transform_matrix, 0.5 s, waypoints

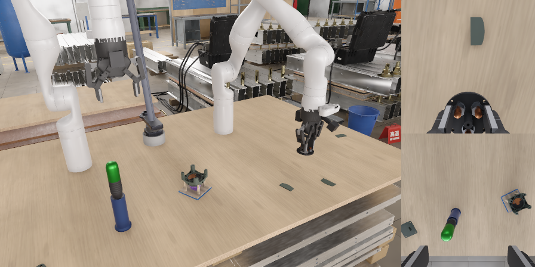R 415 -198 372, 0 0 -100, 0 100 0, 85. L 506 417 102, 1 0 -100, 19 -98 1, 36. Camera 1184 -330 605, -82 39 -43, 45 89 -3
right matrix: -1.000 0.000 0.001 0.415 0.000 1.000 -0.002 -0.198 -0.001 -0.002 -1.000 0.372; gripper: 0.085
left matrix: 0.982 0.187 0.007 0.506 0.187 -0.982 -0.005 0.417 0.006 0.006 -1.000 0.102; gripper: 0.036

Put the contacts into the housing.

right matrix: -1.000 0.000 0.002 0.415 0.000 1.000 -0.001 -0.198 -0.002 -0.001 -1.000 0.372
left matrix: 0.712 0.702 0.004 0.484 0.702 -0.712 -0.002 0.309 0.001 0.004 -1.000 0.118; gripper: 0.026
